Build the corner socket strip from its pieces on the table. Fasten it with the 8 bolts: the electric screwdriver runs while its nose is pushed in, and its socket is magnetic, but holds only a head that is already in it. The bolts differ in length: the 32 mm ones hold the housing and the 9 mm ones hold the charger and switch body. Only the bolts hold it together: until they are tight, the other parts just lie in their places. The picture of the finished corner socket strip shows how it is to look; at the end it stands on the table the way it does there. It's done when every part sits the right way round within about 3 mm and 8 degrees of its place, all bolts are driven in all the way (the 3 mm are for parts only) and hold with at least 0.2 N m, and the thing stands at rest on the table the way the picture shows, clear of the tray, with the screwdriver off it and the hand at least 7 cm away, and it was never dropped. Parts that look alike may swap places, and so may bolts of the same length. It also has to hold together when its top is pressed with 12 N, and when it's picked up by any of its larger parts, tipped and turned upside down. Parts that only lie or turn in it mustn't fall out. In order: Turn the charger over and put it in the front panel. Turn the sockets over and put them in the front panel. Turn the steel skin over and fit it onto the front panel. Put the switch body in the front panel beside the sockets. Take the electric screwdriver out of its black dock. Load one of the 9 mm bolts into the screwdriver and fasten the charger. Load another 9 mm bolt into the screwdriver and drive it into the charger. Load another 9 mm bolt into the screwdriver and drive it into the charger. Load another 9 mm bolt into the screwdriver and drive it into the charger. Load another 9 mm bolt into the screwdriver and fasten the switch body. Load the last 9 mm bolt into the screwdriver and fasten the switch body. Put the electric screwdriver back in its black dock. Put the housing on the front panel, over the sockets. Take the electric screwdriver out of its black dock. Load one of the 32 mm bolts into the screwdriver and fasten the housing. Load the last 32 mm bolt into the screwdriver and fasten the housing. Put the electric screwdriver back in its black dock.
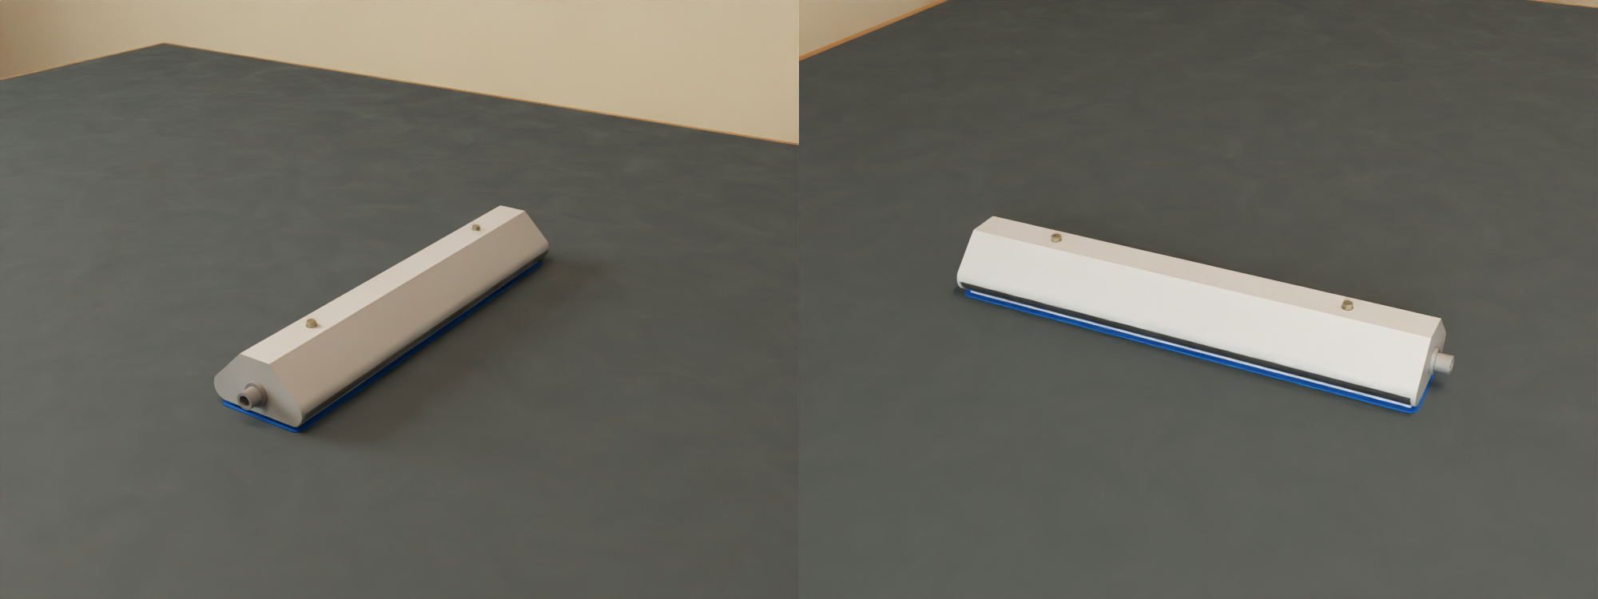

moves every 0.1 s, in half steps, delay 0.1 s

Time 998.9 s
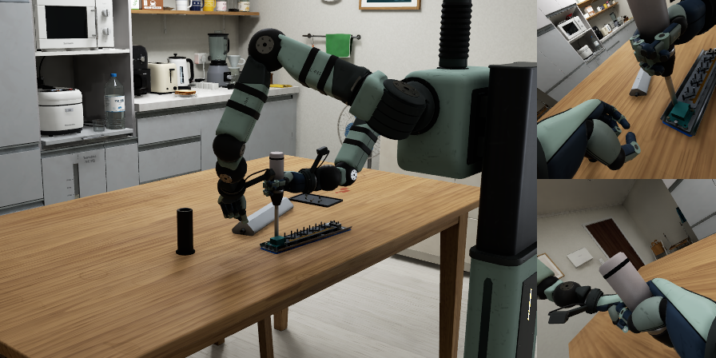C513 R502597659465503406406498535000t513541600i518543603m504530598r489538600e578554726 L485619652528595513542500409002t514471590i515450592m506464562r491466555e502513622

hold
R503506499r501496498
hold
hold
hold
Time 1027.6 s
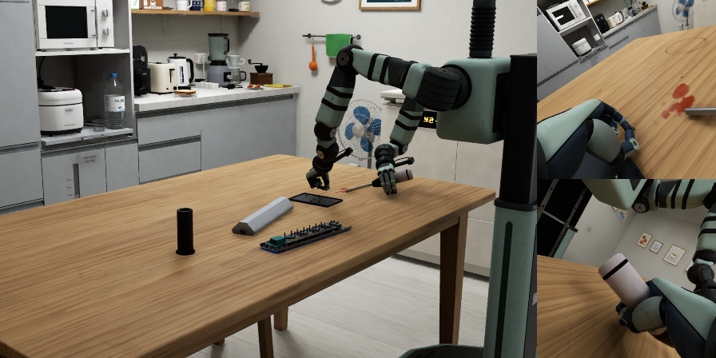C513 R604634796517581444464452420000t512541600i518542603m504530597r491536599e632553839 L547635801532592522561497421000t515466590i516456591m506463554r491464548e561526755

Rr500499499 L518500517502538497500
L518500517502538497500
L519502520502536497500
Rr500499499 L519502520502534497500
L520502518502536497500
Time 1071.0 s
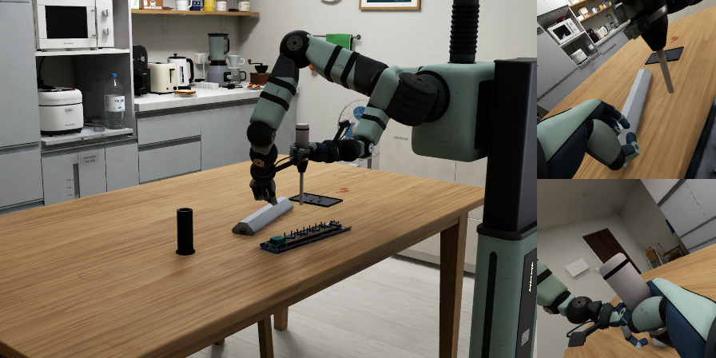C513 R521585707463500407407497537000t512541600i518542603m504530597r490537599e595543770 L504619699529595513541500409003t515472590i515450591m505463562r491466555e520514671

B528433499
B527434499
B527436499
B526438499
B524442499
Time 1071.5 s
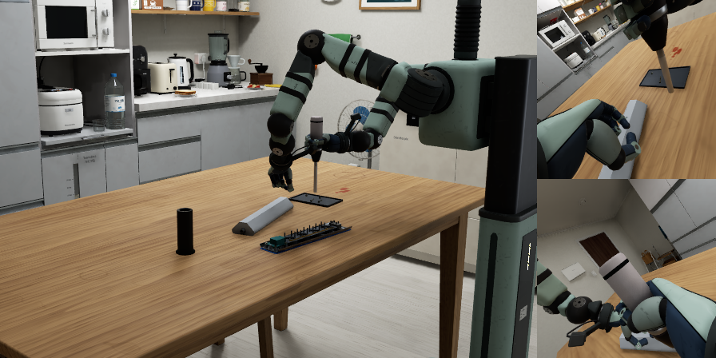C513 R533584743463500407407497537000t512541600i518542603m504530597r490537599e607543806 L516619736529595513541500409003t515472590i515450591m505463562r491466555e531514707

B522446499
B520451500
B518457500
B516463500
B513469499
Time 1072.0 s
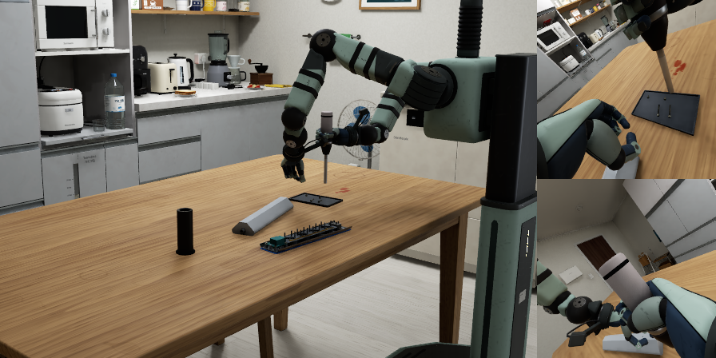C513 R542584771463500407407497537000t512541600i518542603m504530597r490537599e617543835 L526619764529595512541500409003t515472590i515450591m505463562r491466555e541514736

B510476499
B507483500
B504491500
hold
hold
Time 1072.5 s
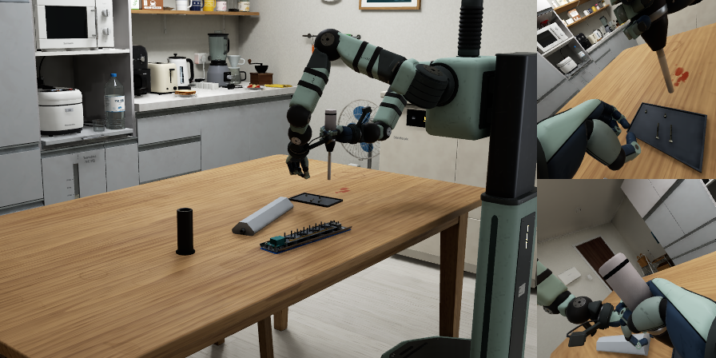C513 R546584781463500407407497537000t512541600i518542603m504530597r490537599e621543847 L529619774529595512541499409003t515472590i515450591m505463562r491466555e545514748

hold
hold
hold
hold
hold
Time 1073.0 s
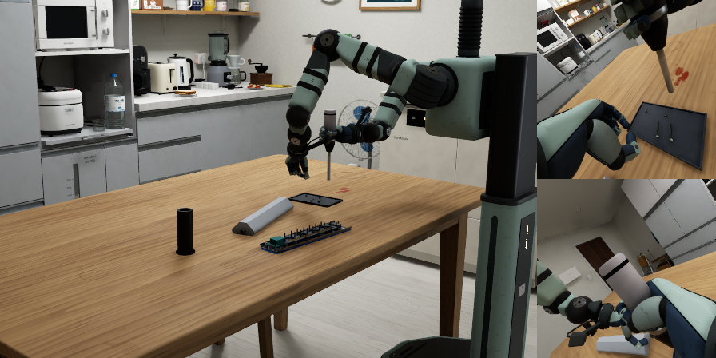C513 R545585780463500407407497537000t512541600i518542603m504530597r490537599e621543846 L528619773529595513541500409003t515472590i515450591m505463562r491466555e545514748

hold
hold
hold
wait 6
Lt500499500
R504492500503498499500 L505500503500508500500
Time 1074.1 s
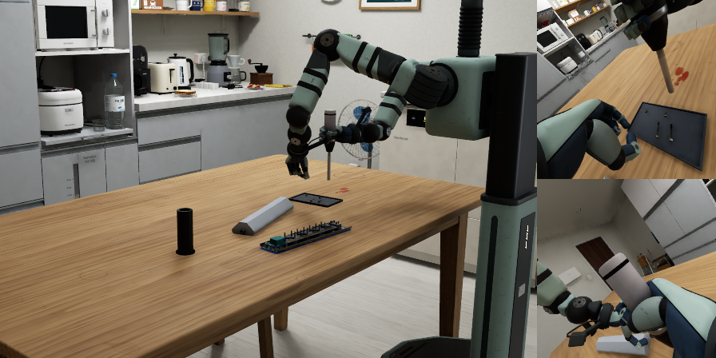C513 R545585781463500407407497537000t512541600i518542603m504530597r490537599e621543847 L528619773529595513541500409003t515472590i515450591m505463562r491466555e545514748

R506488501507494499500 L507502504500516500500
R508490498512490500500 L508504507499524502500
R513496493516484500500 L510504510499530502500
R517502491519480499500 L511504513500534500500
R518504492521478500500 L512506511500536500500
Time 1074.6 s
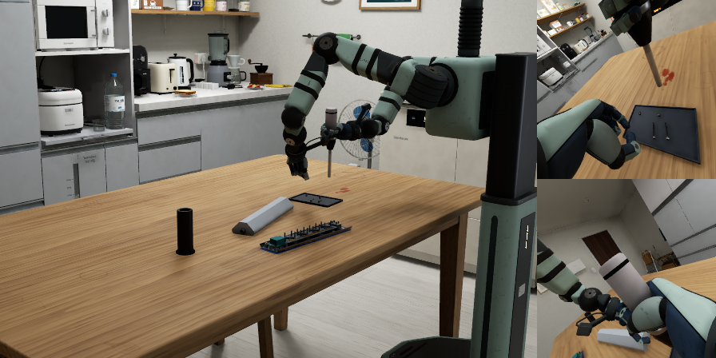C513 R547584780471509405404495528000t512541600i518542603m504530597r490537599e621538846 L530620775530595506522500403002t515471590i515450591m505463562r491466555e545517749

R519506490522478501500 L512508511497538501500
R521508491521478503500 L512506511499538502500
R525508493520478505500 L512506511500538500500
R529510493522478506500 L512506511500536500500
R531510494522478506500 L512506511499536502500
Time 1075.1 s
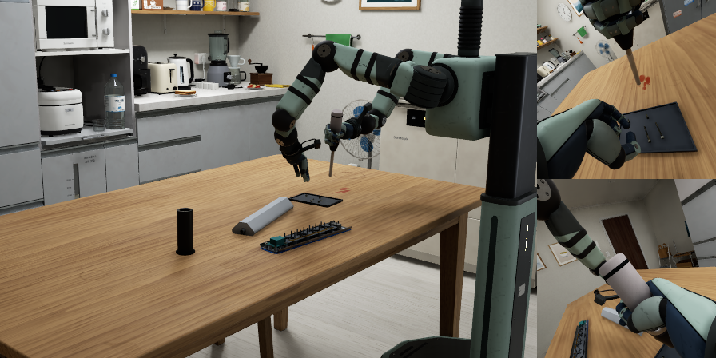C513 R552587778488524404401490510000t512541600i518542603m504530597r490537599e620531844 L532622778530595496491499400002t515471590i515450591m505463562r491466555e544522752

R531514497521478507500 L513504510499538502500
R532514500520478509500 L513506510499538502500
R535516503520478509500 L512506511499536502500
R536516506519478511500 L512506511500536500500e496524503
R538518510519478511500 L512506511500538500500
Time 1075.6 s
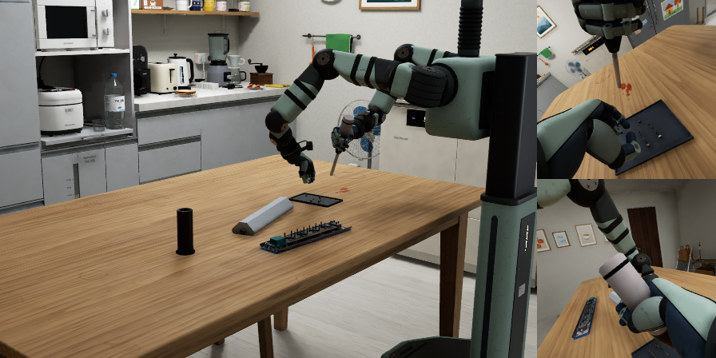C513 R560592777505541409402483487000t512541600i518542603m504530597r490537599e619527842 L534624780526595486458498409002t515471590i515450591m505463562r491466555e545528756

R538520510518478513500 L512508511499538502500
R539522513517478514500 L514508512499536502500e502526505
R540524515517476514500 L514506512499536502500
R541524516515476515500 L513504510501538503500
R539524517514478517500 L513504510502538501500
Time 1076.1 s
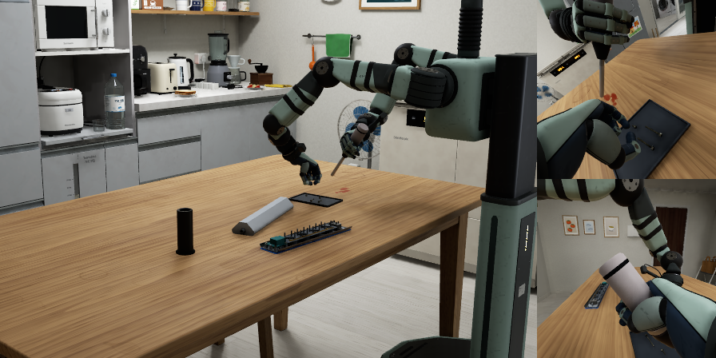C513 R571599781517558420411474462000t512541600i518542603m504530597r490537599e619527842 L536627783518596477428497431002t515471590i515450591m505463562r491466555e545534757

R539528520514478517500 L513506510500536500500e499526502
R539530524514478517500 L513508510499536502500
R538530526513478519500 L513506510499538502500
R534532529510478519500 L515504511500538500500
R534536529510478519500 L515506511500536500500
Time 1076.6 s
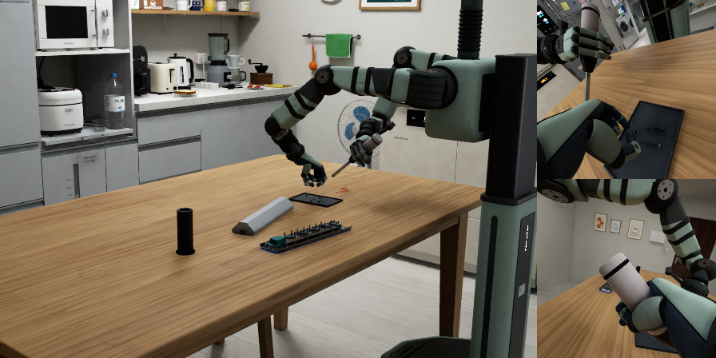C513 R581608788522569431425466443000t512541600i518542603m504530597r490537599e619529842 L539629786508596472408496460002t515471590i515450591m505463562r491466555e546540760

R533538530510478519500 L514506508502536501500
R532538529507478520500 L516506509501538503500e513516514
R531538531507478520500 L516506509501538503500
R529540530506478522500 L514506508502538501500
R526542531504478521500 L515508506500538500500
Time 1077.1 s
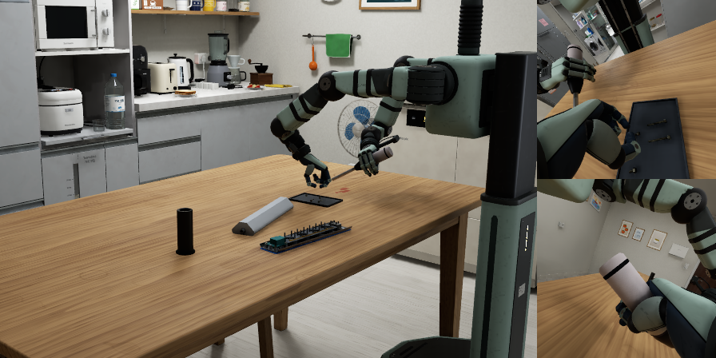C513 R589619796521577440446458427000t512541600i518542603m504530597r490537599e620537845 L541631789498596472400496493002t515471590i515450591m505463562r491466555e549545764

R523540529503480520500 L514504508499536502500
R519540524502484517500e521554519 L515504506501534503500
R514538519500488512500 L513504505502530501500e519510520
R508532511502494505500 L511504504500524500500
R502526501 L509502500500518500500
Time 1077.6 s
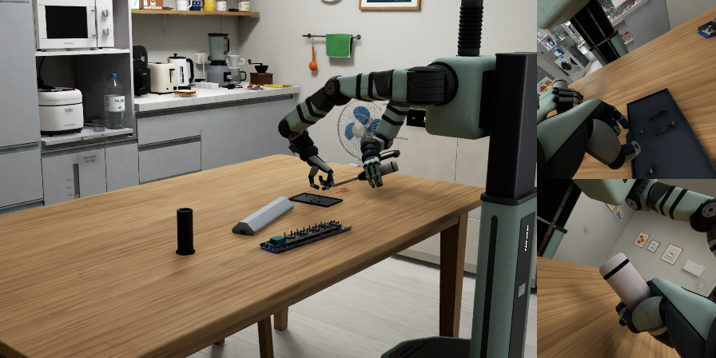C513 R593630803519580443463452420000t512541600i518542603m504530597r490537599e623551848 L543633792489596474403495522002t515471590i515450591m505463562r491466555e554549770

R498512499 L504498500
hold
R501498498 L505498496500500500500
hold
R501496498500500500500
hold
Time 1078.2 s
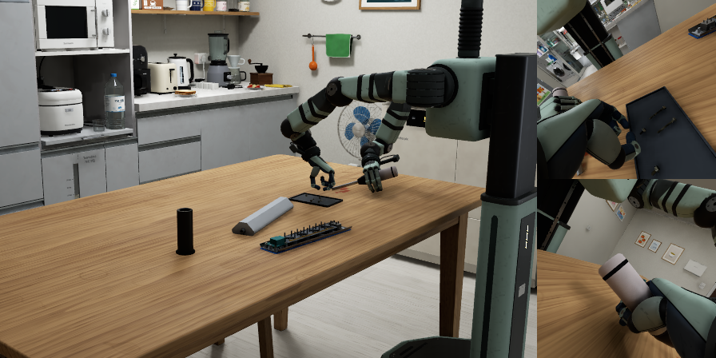C513 R593634803518581444464452420000t512541600i518542603m504530597r490537599e624555848 L544633792487596475405495530002t515471590i515450591m505463562r491466555e556550771

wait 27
L502500497
L502504492
L502510488
L502514485e501502498
L500516484
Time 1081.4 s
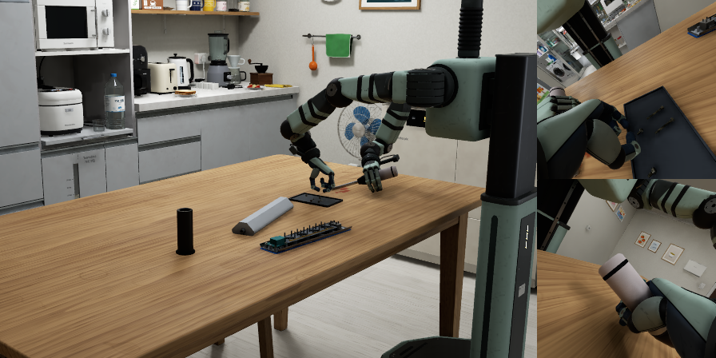C513 R593634803518580443464452420000t512541600i518542603m504530597r490537599e624555848 L544635791487596475405495530002t515471590i515450591m505463562r491466555e556551771

L501514487
L503516490
L501512494
L502510497
L502504497
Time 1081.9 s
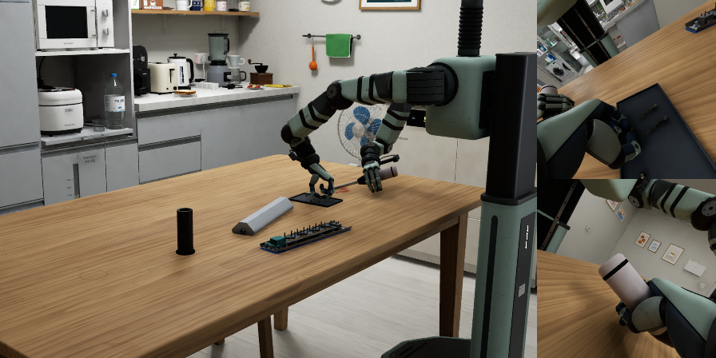C513 R593634803518580443464452420000t512541600i518542603m504530597r490537599e624555848 L543639789487596475405495529002t515471590i515450591m505463562r491466555e556552771

L504504497
hold
Lt500497499i500503500m500500498r500500499
Lt500496498i500503499m500500497r500500497
hold
Lt500498499m500500497
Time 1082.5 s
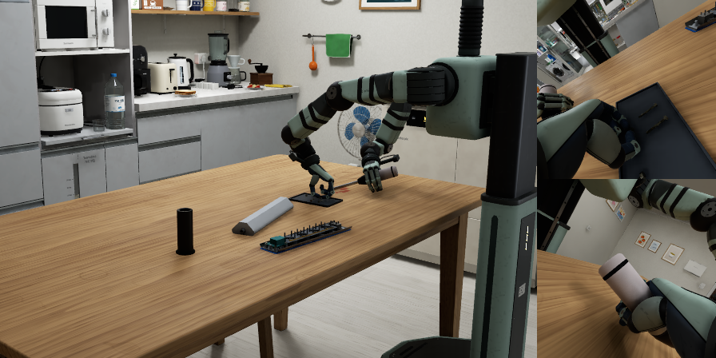C513 R593634803518580443464452420000t512541600i518542603m504530597r490537599e624555848 L543639789487596475405495530000t515469589i516451590m505463561r491466554e556553770

Lt500502502i500499503m500500503r500500503
Lt500499502i500502503
Lt500498502
Li500503501
R501498498 L500504496t500501501
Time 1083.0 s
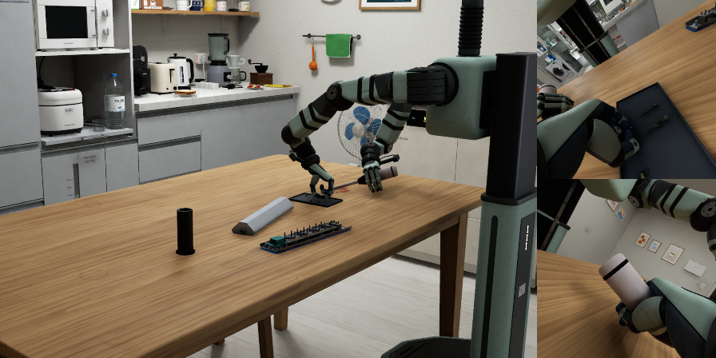C513 R593634803518580444464452420000t512541600i518542603m504530597r490537599e624555848 L544639789487596475405495530000t515467590i516454590m505464562r491466555e556553770

Lt500499499i500501499m500500499r500500499
Lt500498498i500503498m500500497r500500497
L502502497
L503500499t500497499m500500497
L503492499m500500497r500500498
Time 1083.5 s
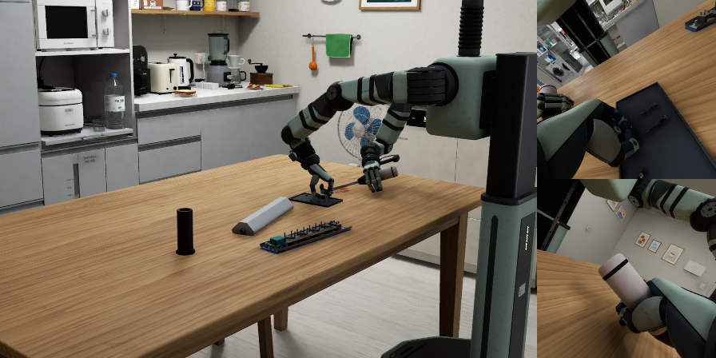C513 R593634803518580443464452420000t512541600i518542603m504530597r490537599e624555848 L543639789487596475405495530000t515466589i516455590m505463560r491466553e556553770

L504486497r500500498
L504480497m500500497r500500498
L505478496r500500498
L505478496m500500497r500500498
L504482497r500499498
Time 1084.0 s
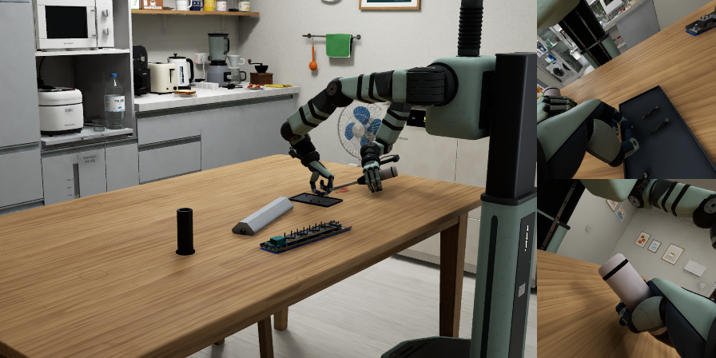C513 R593634803518580443464452420000t512541600i518542603m504530597r490537599e624555848 L543636789487596475405495530000t515466590i516455591m505463556r491466550e556550771

Lm500499498
Lr500499499
Lr500499499
hold
Lr500499499
L504492497
L504474497e502476505
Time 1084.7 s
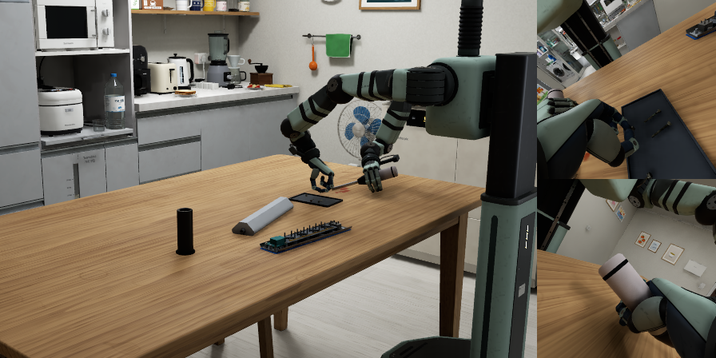C513 R593634803518580443464452420000t512541600i518542603m504530597r490537599e624555848 L543634790487596475405495529000t515466590i516455591m505462554r491464548e557548772

L503458502
L505450512500494500500
L505454519497484501500
L506472522496474500500
L504488521496466500500
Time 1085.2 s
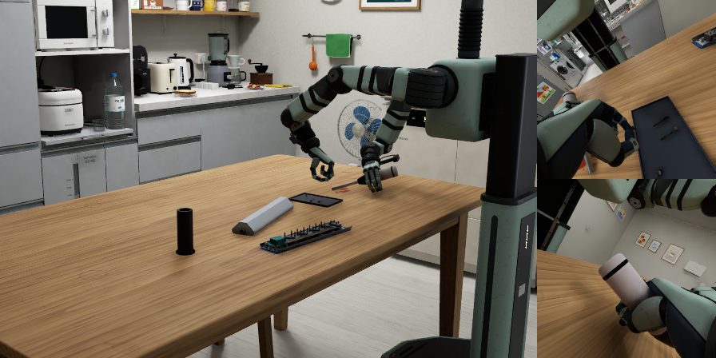C513 R593634803518580444464452420000t512541600i518542603m504530597r490537599e624555848 L544625792488596474403495524000t515466590i516455591m505462554r491464547e556540772

L504498521497464498500
L504502521497464498500
L506504522496462500500
L506506522496462500500
L506506522498464499500
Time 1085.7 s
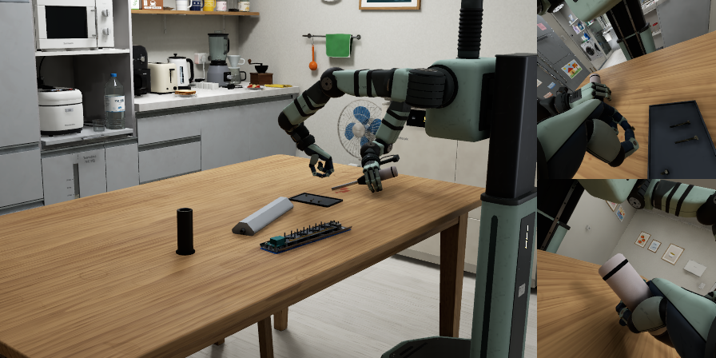C513 R593634803518580443464452420000t512541600i518542603m504530597r490537599e624555848 L545624799499595467400496492000t515466590i516455591m505462554r491464547e551543766

L505508519498464499500
L504510518497464498500
L504510518497464498500
L503510520497464498500
L505512519497464498500
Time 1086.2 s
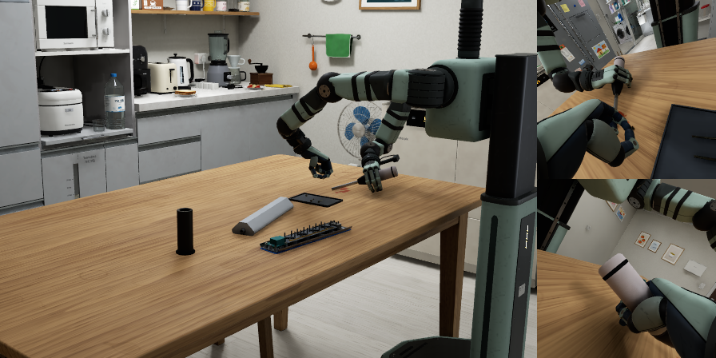C513 R593634803518580444464452420000t512541600i518542603m504530597r490537599e624555848 L545627804512593466408497460000t515466590i516455591m505462554r491464547e548546763

L505512519499464497500
L505510519499464497500
L505510519499462497500
Rm500499500 L505510519499462497500
L504510518499464497500
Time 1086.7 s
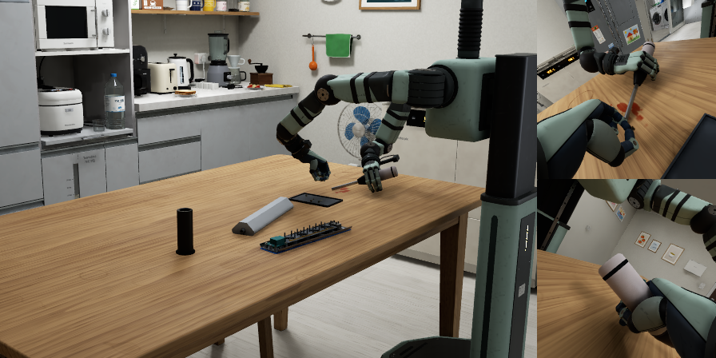C513 R593634803518580444464452420000t512541600i518542603m504530597r490537599e624555848 L546630810524592469424498434000t515466590i516455591m505462554r491464547e547547761

Rm500499499 L504510518497464496500
L506510517497464496500
L507510516500464496500
L507510516502464497500i501504499
L506512515499464497500
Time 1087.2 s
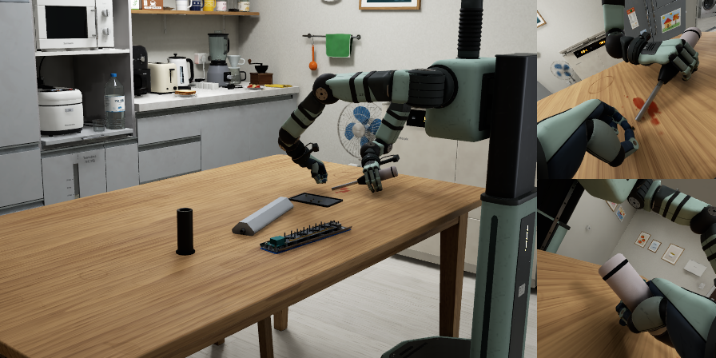C513 R593634803518580443464452420000t512542600i518542603m504530597r490537599e624555848 L548633816538590479454499411000t515466590i516455591m505462554r491464547e545546758

L508512514499466497500
L510514510499472497500t500496498
L514516508501482498500i500504498
L516518504501490498500
L511512501
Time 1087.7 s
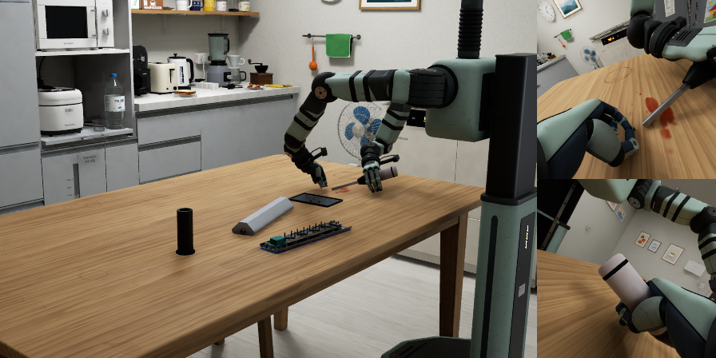C513 R593634803518580443464452420000t512542600i518542603m504530597r490537599e624555848 L550637820544589490479499402000t515466590i516455591m505462554r491464547e544546757

hold
L503496499502500501500
hold
L501496498
L502500497
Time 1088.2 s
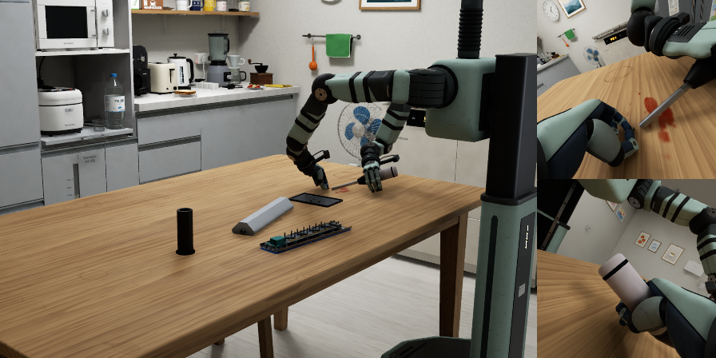C513 R593634803518580443464452420000t512542599i518542603m504530597r490537599e624555848 L551639820545589491481500402000t515466590i516455592m505462553r491464547e544546757

hold
L503502499
hold
L502502501
Li501504497
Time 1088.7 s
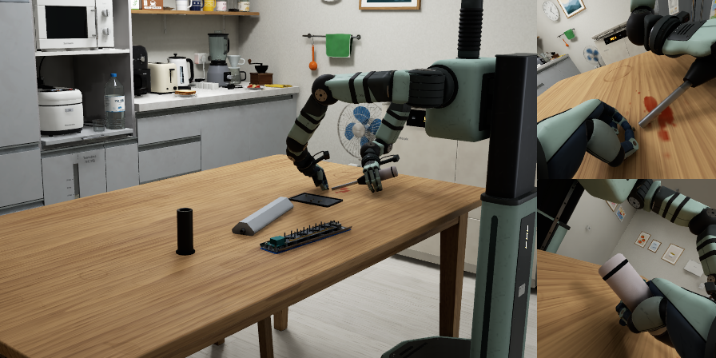C513 R593634803518580443464452420000t512542599i518542603m504530597r490537599e624555848 L551639820545589491481500402000t515466590i516455592m505462553r491464547e545547757

L503502499
hold
hold
hold
hold
L502500497
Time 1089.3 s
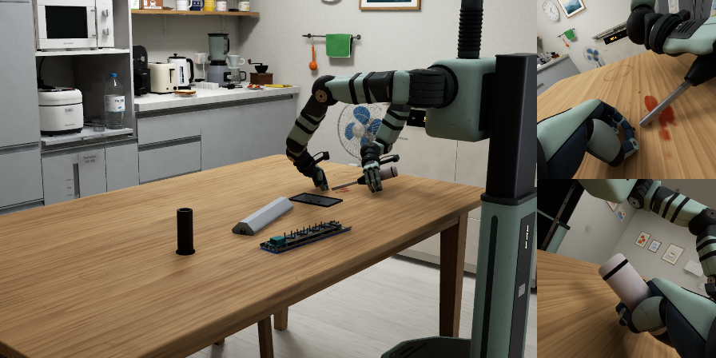C513 R593634803518580444464452420000t512542599i518542603m504530597r490537599e624555848 L551640820545589491481500402000t515466590i516455591m505462553r491464547e545548757

L501502498
hold
Lt500496499
hold
hold
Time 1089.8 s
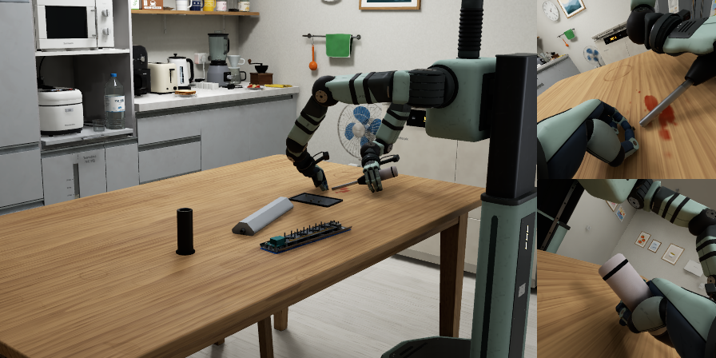C513 R593634803518580444464452420000t512542599i518542603m504530597r490537599e624555848 L550640820545589491481500402000t515466590i516455591m505462553r491464547e545548757

hold
Rr501498499
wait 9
R497496501
R494496503 L502504497
R491498504 L501502498
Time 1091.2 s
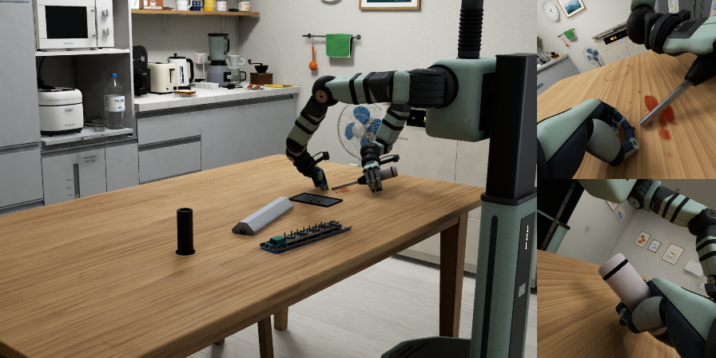C513 R593634803518580444464452420000t512542599i518542603m504530597r491536599e624555848 L550640820545589491481500402000t515466590i516455591m505462553r491464547e545548757

R491500504
R492498502
R489496503
R489496503
R489498503
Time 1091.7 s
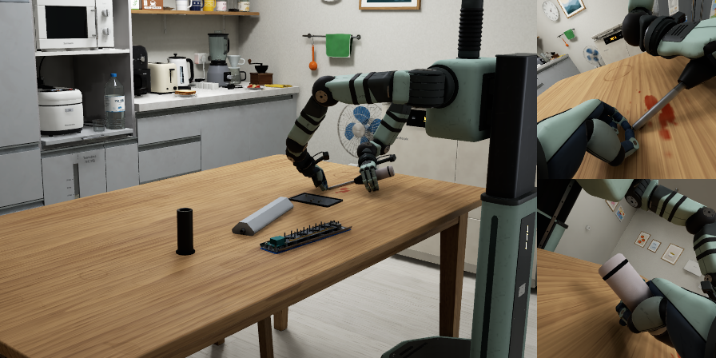C513 R590634804519580444464452420000t512542599i518542603m504530597r491536599e625558848 L550640820545589491481500402000t515466590i516455591m505462553r491464547e545548757

R487498502
R487498502
R490498501 L506502497
R493496501 L509504496t501497499
R496496500
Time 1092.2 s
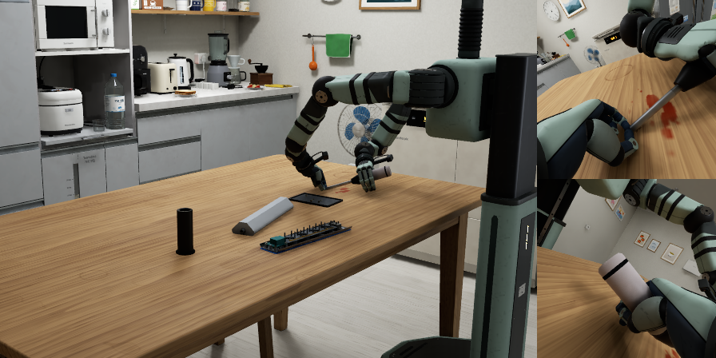C513 R588634805518581444464452420000t513542600i518542603m504530597r491536599e625559848 L550640821544589492481500402000t514465590i516455591m505462553r491464547e545548757

hold
Lt501498500
Rr500499499 Lr500500501
Lm500500501
Rm500498499
